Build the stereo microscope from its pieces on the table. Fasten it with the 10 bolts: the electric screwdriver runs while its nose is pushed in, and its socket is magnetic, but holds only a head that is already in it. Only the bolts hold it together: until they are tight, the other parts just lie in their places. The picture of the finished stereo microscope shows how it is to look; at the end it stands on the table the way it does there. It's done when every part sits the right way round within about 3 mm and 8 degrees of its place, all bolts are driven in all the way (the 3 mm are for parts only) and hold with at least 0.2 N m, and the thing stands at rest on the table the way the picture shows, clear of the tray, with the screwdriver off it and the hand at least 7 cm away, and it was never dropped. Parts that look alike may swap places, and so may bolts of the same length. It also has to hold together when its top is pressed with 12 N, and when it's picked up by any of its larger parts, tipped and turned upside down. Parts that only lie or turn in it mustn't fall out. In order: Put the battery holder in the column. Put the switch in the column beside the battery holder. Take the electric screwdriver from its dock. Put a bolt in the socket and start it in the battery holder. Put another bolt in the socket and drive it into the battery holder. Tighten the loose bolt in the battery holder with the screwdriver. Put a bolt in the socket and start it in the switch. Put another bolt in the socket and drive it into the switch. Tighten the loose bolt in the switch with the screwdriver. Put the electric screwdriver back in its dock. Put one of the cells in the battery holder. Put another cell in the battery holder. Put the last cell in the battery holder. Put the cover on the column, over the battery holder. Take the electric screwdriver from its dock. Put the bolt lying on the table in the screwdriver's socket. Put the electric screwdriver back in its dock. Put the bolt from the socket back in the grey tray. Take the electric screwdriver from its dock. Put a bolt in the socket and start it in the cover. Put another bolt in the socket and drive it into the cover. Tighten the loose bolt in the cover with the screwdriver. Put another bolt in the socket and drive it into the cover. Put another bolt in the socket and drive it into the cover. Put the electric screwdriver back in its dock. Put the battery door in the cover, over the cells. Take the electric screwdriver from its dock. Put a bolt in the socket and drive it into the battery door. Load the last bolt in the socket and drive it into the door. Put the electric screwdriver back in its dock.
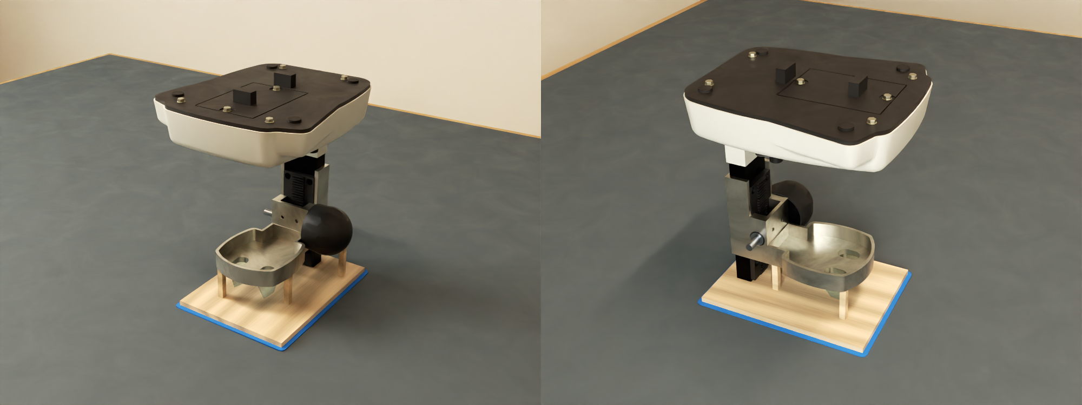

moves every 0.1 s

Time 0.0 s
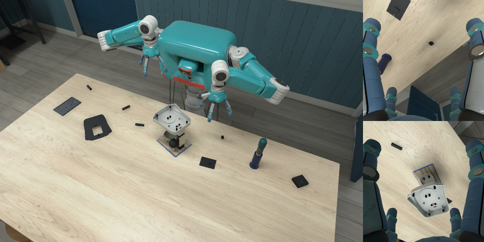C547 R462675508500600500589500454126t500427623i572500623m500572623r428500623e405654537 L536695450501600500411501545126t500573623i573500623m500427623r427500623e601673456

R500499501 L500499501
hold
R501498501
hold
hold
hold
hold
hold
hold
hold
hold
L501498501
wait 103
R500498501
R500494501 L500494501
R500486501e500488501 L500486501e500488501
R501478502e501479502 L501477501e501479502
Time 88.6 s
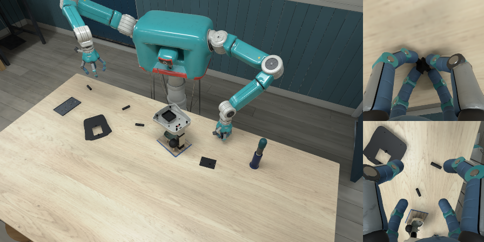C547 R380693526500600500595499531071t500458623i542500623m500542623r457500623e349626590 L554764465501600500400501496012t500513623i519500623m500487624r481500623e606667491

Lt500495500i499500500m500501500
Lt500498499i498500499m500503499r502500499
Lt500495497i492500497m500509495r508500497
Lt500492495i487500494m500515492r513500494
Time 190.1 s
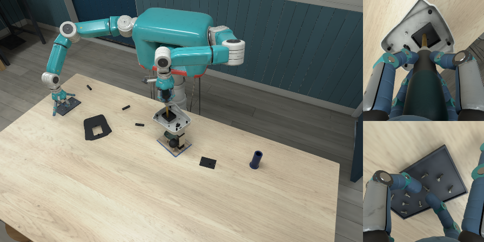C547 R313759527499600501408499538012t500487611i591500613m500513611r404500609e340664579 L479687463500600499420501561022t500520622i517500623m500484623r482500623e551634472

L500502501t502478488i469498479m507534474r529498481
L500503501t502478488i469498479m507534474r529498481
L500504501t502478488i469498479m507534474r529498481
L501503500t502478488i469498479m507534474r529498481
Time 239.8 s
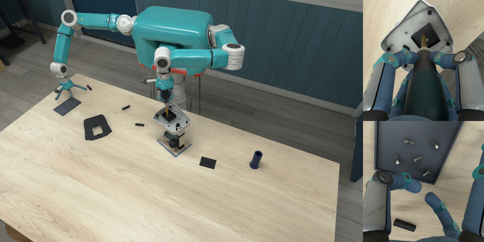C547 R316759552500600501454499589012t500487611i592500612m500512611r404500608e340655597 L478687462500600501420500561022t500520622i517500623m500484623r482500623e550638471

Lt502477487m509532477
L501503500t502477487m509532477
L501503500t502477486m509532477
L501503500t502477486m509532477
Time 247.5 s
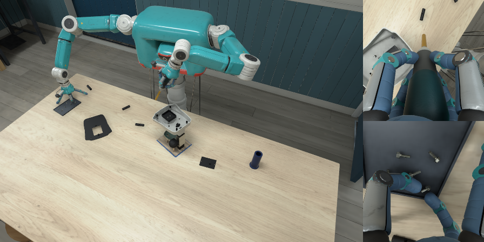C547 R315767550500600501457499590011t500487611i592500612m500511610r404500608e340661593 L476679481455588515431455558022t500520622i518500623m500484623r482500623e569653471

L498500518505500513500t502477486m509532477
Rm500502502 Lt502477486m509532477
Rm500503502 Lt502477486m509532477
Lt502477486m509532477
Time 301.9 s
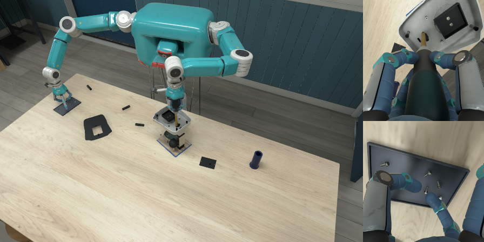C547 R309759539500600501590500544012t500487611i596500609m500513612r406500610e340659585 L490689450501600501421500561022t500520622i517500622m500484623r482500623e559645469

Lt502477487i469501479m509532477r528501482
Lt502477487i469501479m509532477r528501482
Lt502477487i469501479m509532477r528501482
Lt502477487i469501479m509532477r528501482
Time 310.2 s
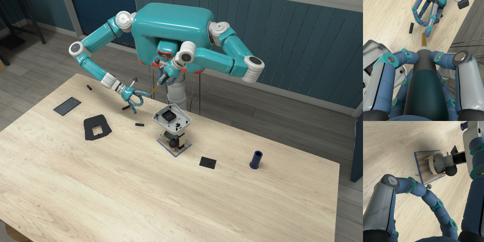C547 R443727495578557475481483403000t500495611i576500622m500506611r418500619e352685560 L475679485446582519437446556022t500520622i517500622m500484623r482500623e573655472

Rt500513488m500480481 L495506503t502477487i469501479m509533476r528501482
Rt500514487m500479479 L490514505t502477487i469501479m509533476r528501482
L486522508t502477487m509533476r528501482
L484528510t502477487m509533476r528501482
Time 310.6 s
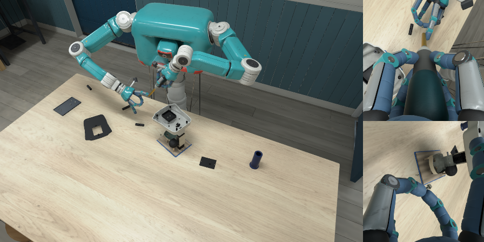C547 R443727495578557475481483403000t500495611i576500622m500506611r417500619e352685560 L471685487446582519437446555022t500520622i517500622m500484623r482500623e570659471

L483526508t502477487i469501479m509533476
L485520505t502477486i469501479m509533475
L489513503t502477487i469501479m509533476
L494508503t502477487i469501479m509533476
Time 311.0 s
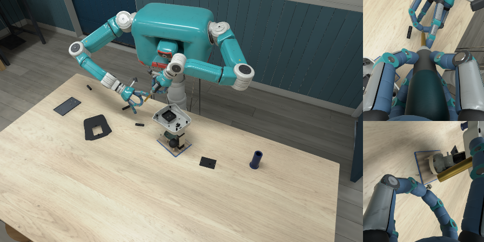C547 R443727495578557475481483403000t500495611i576500622m500506611r417500619e352685561 L464695489446582519437446556022t500520622i517500622m500484623r482500623e564665471

R501497501 Lt502477487i469501479m509533476
Lt502477487i469501479m509533476
Lt502477487i469501479m509533476
Lt502477487i469501479m509533476
Lt502477487i469501479m509533476
Lt502477487i469501479m509533476
Lt502477487i469501479m509533476
Lt502477487i469501479m509533476
Lt502477487i469501479m509533476
Lt502477487i469501479m509533476
Lt502477487i469501479m509533476
Lt502477487i469501479m509533476
Lt502477487i469501479m509533476
Lt502477487i469501479m509533476
Lt502477487i469501479m509533476
Lt502477487i469501479m509533476
L500498501t502477487i469501479m509533476
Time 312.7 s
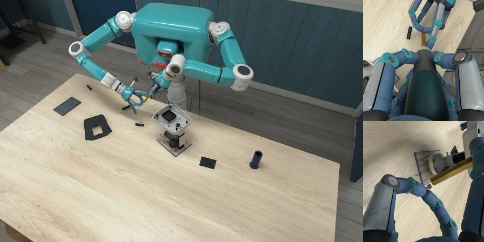C547 R443727495578557475481483403000t500495611i576500622m500506611r417500619e352685560 L464696489446582519437446556022t500520622i517500622m500484623r482500623e564666471

L498498500t502477487i469501479m509533476r528501482
L497498499t502477487i469501479m509533476r528501482
L498498499t502477486m509533475
L499499500t502477486m509533475
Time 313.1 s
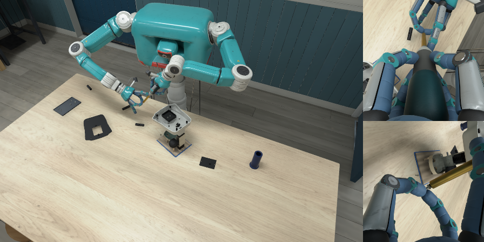C547 R443727495578557475481483403000t500495611i576500622m500506611r417500619e352685560 L463697489446582519437446555022t500520622i517500622m500484623r482500623e563666471

L499499501t502477486m509533475
L499498502t502477487m509533476r528501482
L500498502500499500500t502477487i469501479m509533475r528501482
L500498503504493498500t502477487i469501479m509533476r528501482
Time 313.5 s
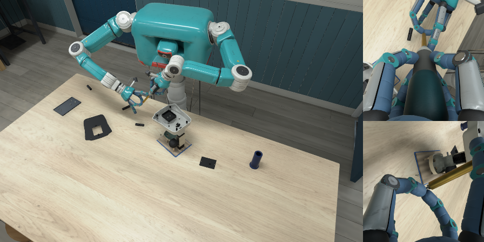C547 R443727495578557475481483403000t500495611i576500622m500506611r417500619e352685560 L462697489446582518436445554022t500520622i517500622m500484623r482500623e562666471

L501498503513479496500t502477487i469501479m509533476r528501482
L501498503521468494500t502477487i469501479m509533476r528501482
L501498503524462493500t502477487i469501479m509533475r528501482
L500498503525460492500t502477487i469501479m509533475r528501482
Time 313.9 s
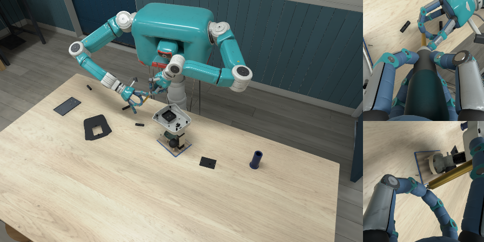C547 R443727495578557475481483403000t500495611i576500622m500506611r417500619e352685561 L463697489445582517417444500022t500520622i517500622m500484623r482500623e563667471

L500498504526460492500t502477486i469501479m509533475e501500500
L500498504526461493500t502477486i469501479m509533475
L500498503523464494500t502477486i469501479m509533475
L500498502519472495500t502477486m509533475
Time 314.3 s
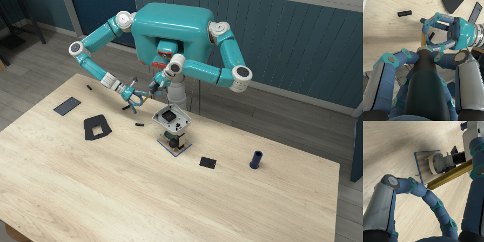C547 R443727495578557475481483403000t500495611i576500622m500506611r417500619e352685560 L463697490444581515430463439022t500520622i517500622m500484623r482500623e563667471

L500498502510485498500t502477487i470501480m509533476r528501482
Rm500478478 Lt502477487i470501480m509533476r528501482
Lt502477487m509533476r528501482
Rt500513488 Lt502477486i469501479m509533475
Lt502477486i469501479m509533475
L500498501500500500500t502477486m509533475
Lt502477487i470501480m509533476r528501482
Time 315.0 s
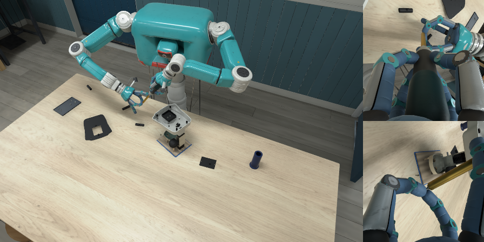C547 R443727495578557475481483403000t500495611i576500622m500506612r417500619e352685560 L463697490443581515435467432022t500520622i517500622m500484623r482500623e563668471

Lt502477487i470501480m509533476r528501482
Rt500511491m500481483r499500499 Lt502477486m509533475
Rt500504497m500492494r499500500 Lt502477486i469501479m509533475
Rt500499500m500501500 Lt502477486i469501479m509533475
Rt500498500m500502500r499500499 Lt502477486m509533475
R500499500t500496500m500504500 Lt502477487i470501480m509533475
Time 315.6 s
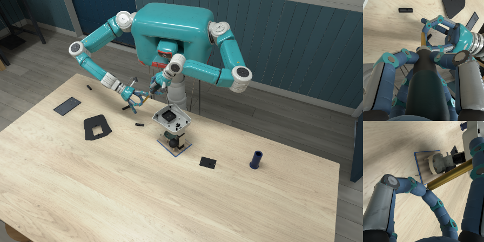C547 R443727495578557475481483403000t500494611i576500622m500507612r417500619e352685560 L463697490443581515435467432022t500520622i517500622m500484623r482500623e563668471

Rt500495500m500505500r501500501 L500497501t502477487i470501480m509533475
R500499501t500493500i509500495m500506500r494500496 Lt502477486i469501479m509533475
Rt500495500i512500493m500504500r490500493 Lt502477487i469501479m509533475
Rt500498500i512500493r494500495 Lt502477487i469501479m509533475r528501482
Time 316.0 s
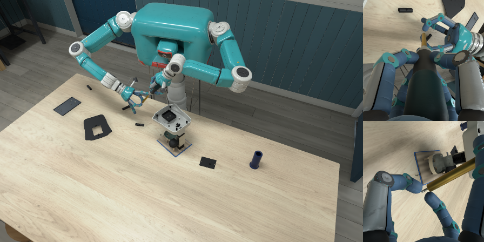C547 R443727495578557475481483403011t500488611i582500619m500512611r414500617e352685560 L462697491443581515435467432022t500520622i517500622m500484623r482500623e563668471

Ri511500493r491500493 Lt502477486i469501479m509533475
Ri508500494 Lt502477486i469501479m509533475
R500498501i507500494r494500495 L502496500t502477486i469501479m509533475
R499497502i505500496 L503494499t502477486i469501479m509533475
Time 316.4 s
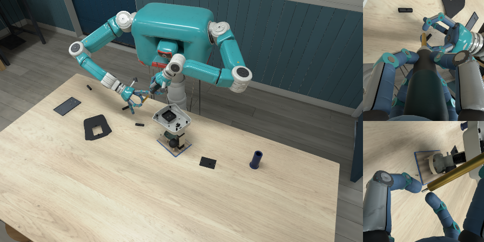C547 R443727495578557475481483403012t500488611i593500611m500513612r405500610e352685560 L463697490443581515435467432022t500520622i517500622m500484623r482500623e563668471

R495493503 L507488498t502477486i469501479m509533475
R489490505502501500500 L513480496499502499500t502477486i469501479m509533475
R486487508511508500500 L517473489493509496500t502477486i469501479m509533475
R484486510521515499500 L520469481486518494500t502477487i469501479m509533475r528501482
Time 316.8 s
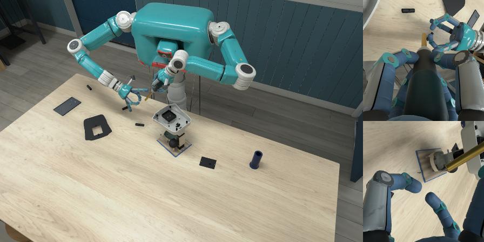C547 R439724497577559475476490403012t500488611i596500609m500513612r405500609e349681563 L468690488446583515430466437022t500520622i517500622m500484623r482500623e566663471

R483487509529522498500 L521468474482526491500t502477487i469501479m509533475r528501482
R483489509534527497500 L523468470481532489500t502477487i469501479m509533475r528501482
R483487509535530497500 L525473467481537487500t502477487i469501479m509533475r528501482
R483487510535531498500 L527481465481540486500t502477487i469501479m509533475r528501482
